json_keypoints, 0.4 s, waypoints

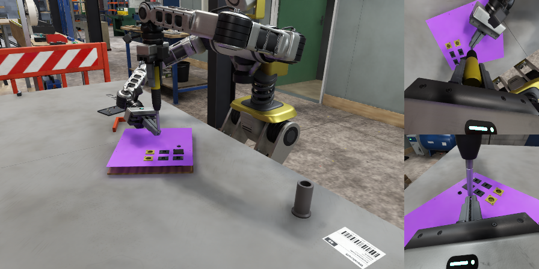R 430 5 77, -17 92 -36, 94 26 20, 2. L 426 15 254, 0 0 -100, -87 -50 0, 30. Base. Camera 836 921 485, -50 -77 -39, -84 55 0
{"right": {"points": [450.8, -104.5, 120.3, 419.7, 2.7, 74.9, 440.3, 8.3, 79.4]}, "left": {"points": [426.6, 14.5, 373.7, 404.6, 2.1, 253.7, 448.0, 27.2, 253.6]}, "base": [0.0, 0.0, 0.000]}

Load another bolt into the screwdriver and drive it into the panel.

{"right": {"points": [450.8, -104.5, 119.6, 420.5, 3.0, 74.5, 439.4, 8.2, 78.6]}, "left": {"points": [425.5, 12.9, 371.7, 407.7, 2.9, 251.7, 442.7, 23.1, 251.6]}, "base": [-0.1, 0.0, -0.001]}
